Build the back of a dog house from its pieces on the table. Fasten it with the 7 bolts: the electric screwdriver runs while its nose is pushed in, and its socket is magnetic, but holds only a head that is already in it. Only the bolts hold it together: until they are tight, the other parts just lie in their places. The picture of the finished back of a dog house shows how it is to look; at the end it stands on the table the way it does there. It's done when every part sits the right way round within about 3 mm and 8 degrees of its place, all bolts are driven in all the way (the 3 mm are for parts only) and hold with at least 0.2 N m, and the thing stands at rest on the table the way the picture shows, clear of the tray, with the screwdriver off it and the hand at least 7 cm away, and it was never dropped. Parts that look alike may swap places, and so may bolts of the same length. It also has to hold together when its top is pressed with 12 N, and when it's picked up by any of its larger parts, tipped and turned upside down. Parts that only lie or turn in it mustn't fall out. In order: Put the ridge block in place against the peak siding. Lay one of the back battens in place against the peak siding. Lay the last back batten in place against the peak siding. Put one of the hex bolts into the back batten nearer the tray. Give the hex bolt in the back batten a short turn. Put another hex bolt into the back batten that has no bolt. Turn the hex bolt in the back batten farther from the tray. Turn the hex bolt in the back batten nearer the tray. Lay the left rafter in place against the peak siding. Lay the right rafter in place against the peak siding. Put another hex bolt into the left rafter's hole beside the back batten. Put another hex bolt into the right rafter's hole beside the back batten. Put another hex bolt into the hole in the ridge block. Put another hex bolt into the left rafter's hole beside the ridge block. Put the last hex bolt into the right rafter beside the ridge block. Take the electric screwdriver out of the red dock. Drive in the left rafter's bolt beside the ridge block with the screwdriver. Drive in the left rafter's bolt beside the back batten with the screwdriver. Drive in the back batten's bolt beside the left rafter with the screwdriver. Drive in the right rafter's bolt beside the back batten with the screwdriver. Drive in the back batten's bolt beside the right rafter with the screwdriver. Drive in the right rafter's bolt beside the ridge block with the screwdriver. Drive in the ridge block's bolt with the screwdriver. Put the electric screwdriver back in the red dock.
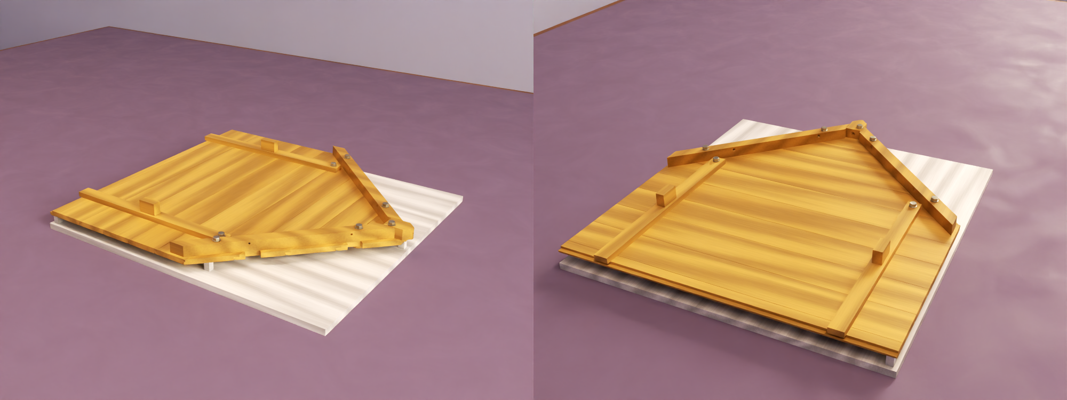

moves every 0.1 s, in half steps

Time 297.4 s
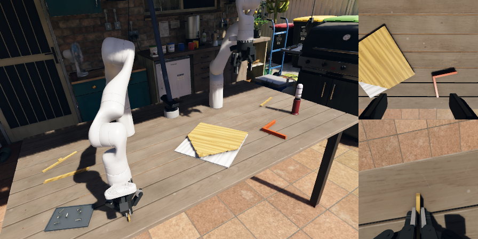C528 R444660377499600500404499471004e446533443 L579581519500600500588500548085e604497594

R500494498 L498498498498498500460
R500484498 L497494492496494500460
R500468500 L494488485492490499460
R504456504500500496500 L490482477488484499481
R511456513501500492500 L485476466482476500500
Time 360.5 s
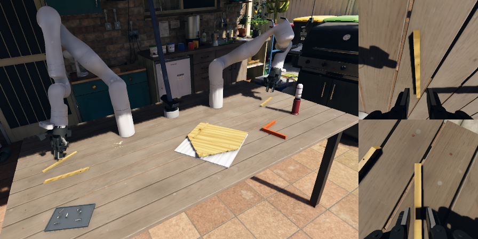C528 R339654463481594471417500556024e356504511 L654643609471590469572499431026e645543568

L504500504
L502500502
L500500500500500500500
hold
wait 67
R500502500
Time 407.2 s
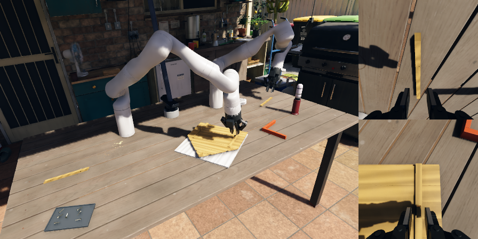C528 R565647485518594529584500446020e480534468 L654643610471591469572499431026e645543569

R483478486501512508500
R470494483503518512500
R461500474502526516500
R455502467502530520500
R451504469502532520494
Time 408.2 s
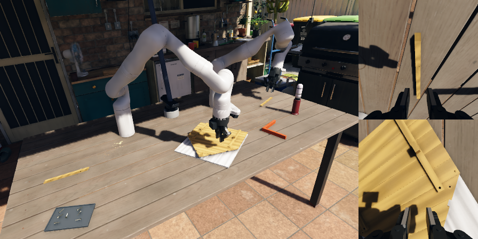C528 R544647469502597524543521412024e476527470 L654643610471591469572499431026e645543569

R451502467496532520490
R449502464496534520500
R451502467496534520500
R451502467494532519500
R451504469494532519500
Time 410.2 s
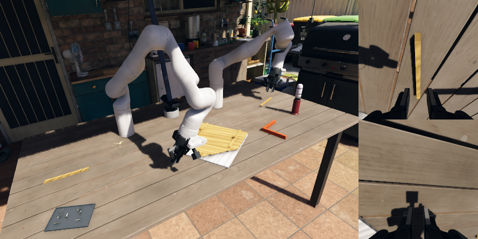C528 R485649430462592511424476440014e478527473 L654643610471591469572499431026e645543569

R451504465482532514500
R451502467482530514500
R451500467480530514500
R451502469480530514500
R451502467480530514500
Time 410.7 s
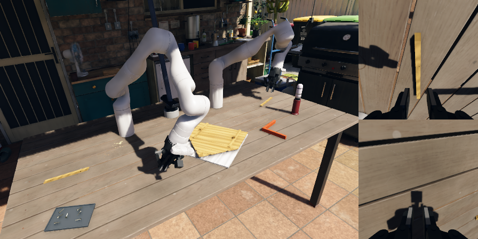C528 R471649422453588508415457470014e480530472 L654643610471591469572499431026e645543569

R449502464478530514500
R451502465478528514500
R449504468478528514500
R451502469476528514500
R451500467477528512500
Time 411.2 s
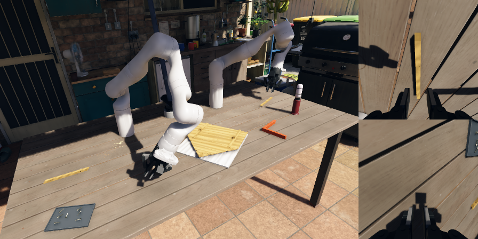C528 R459649414445584505416445500014e484535471 L654643610471591469572499431026e645543569

R451502469477528512500
R449502466475528511500
R451502467475526511500
R451502467474526513500
R451502465473526511500
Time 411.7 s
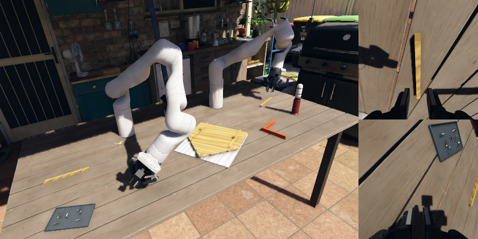C528 R444649404437577502429441537014e487542468 L654643610471591469572499431026e645543569

R451502467473524511500
R449498466473524511500
R451502467473524511500
R449502464471524511500e515540492
R449504466471524509500
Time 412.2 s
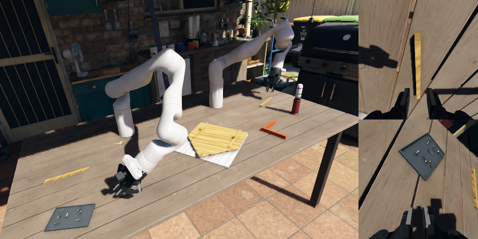C528 R430649396429571498446449567014e490551465 L654643610471591469572499431026e645543569

R451502467471524509500
R451500465469522509500
R451500467469522509500
R451500467469522509500
R451502467469520509500
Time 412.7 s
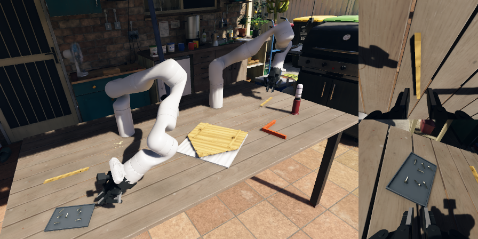C528 R419649388424565495465466587014e491561461 L654643610471591469572499431026e645543569

R451502467469520509500
R449502466467520509500
R451502467467518507500
R455504469469516507500
R465502474475512505500
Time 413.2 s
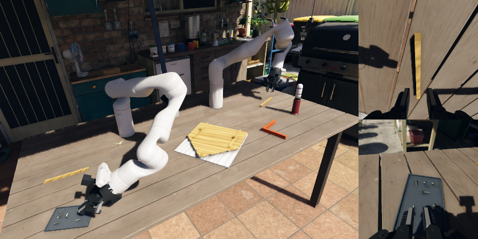C528 R405650379418556490484494599014e490572456 L654643610471591469572499431026e645543569

R472508483481510504500
R483510488488506503500
R492518495
R498516498
R500514500
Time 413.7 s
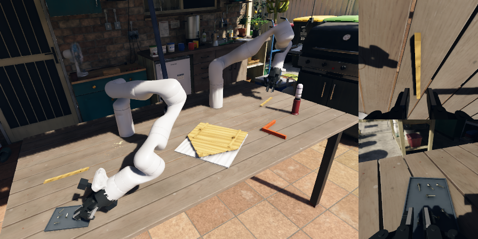C528 R402653377417555489488501599014e490579454 L654643610471591469572499431026e645543569

R500510502
hold
hold
hold
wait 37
R500502500
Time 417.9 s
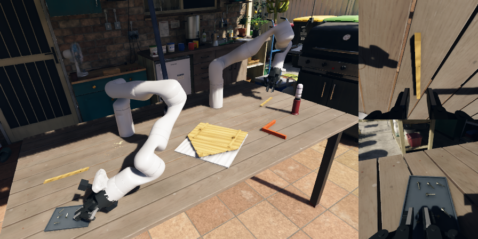C528 R402654377417555489488501599014e490579454 L654643610471591469572499431026e645543569

R500504500
R500508500498502500500
R500512500
R500512500500502500500
R500510500
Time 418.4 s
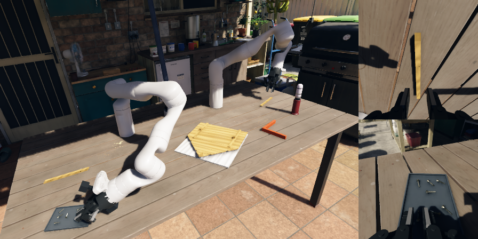C528 R402657377417555490489502599014e490581453 L654643610471591469572499431026e645543569

R500506500
R500504500
hold
R500500500500500500493
hold
hold
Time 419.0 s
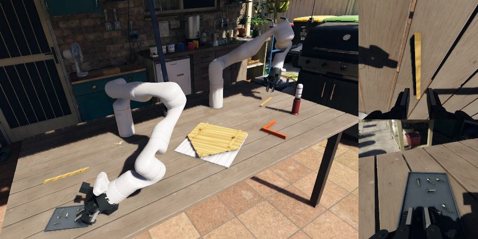C528 R402657377417555490489502599012e489582453 L654643610471591469572499431026e645543569

hold
hold
hold
R500500500500500500497
hold
hold
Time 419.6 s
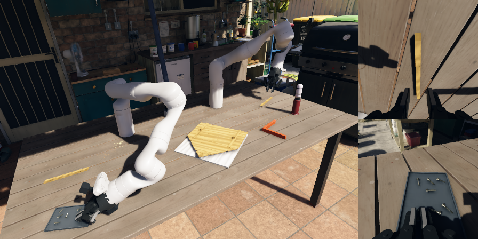C528 R402657377417555490489502599006e489582453 L654643610471591469572499431026e645543569

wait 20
R500498500
R500494500
R500482500
R500468500
R506464505502496498500
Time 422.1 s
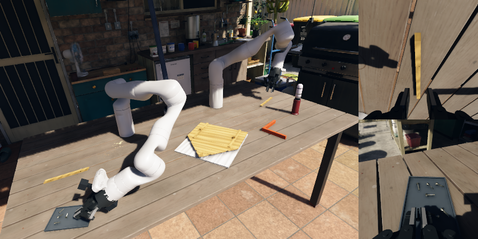C528 R402653377417555490489501599006e490579453 L654643610471591469572499431026e645543569

R514474516506492497500
R529486529512488497500
R542492543517482496500
R551494552521478492500
R558496558525474491500
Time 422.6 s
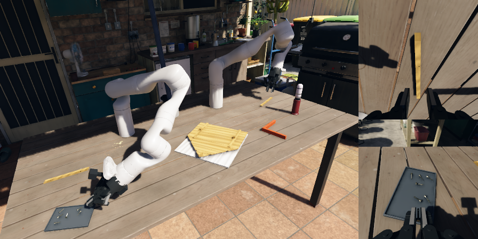C528 R411649387422561486473488596006e495566463 L654643610471591469572499431026e645543569

R562496561525472491500
R564496561525472491500
R560498563527474491500
R562496563527474491500
R562496563525474491500
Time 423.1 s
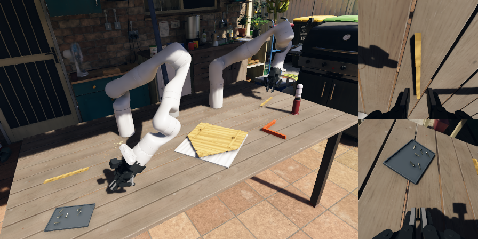C528 R426649402431570483451471582006e496548478 L654643610471591469572499431026e645543569

R562496561525474491500
R560498561527474491500
R560498563527472489500
R561498565525472489500
R560498563525474491500
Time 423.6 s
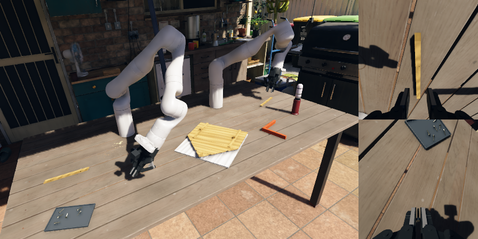C528 R444648420443581484427459555006e492531489 L654643610471591469572499431026e645543569

R562498563527474491500
R560496561527474491500
R560496561525474491500
R560496563527474491500
R560496563527472491500
